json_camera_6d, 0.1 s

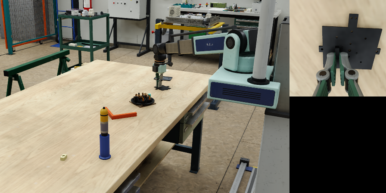R 88 -74 2311, -2 94 34, 67 26 -69, 5. Base. Camera 1488, 2 -94 -34
{"arm": {"position": [0.088, -0.074, 2.311], "rotation": [0.741, -0.212, 0.637, 0.671, 0.264, -0.693], "gripper": 0.005}, "base": [0.000, 0.000, 0.000]}

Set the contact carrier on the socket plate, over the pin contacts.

{"arm": {"position": [0.089, -0.078, 2.310], "rotation": [0.741, -0.212, 0.637, 0.671, 0.264, -0.693], "gripper": 0.000}, "base": [0.000, 0.000, 0.000]}
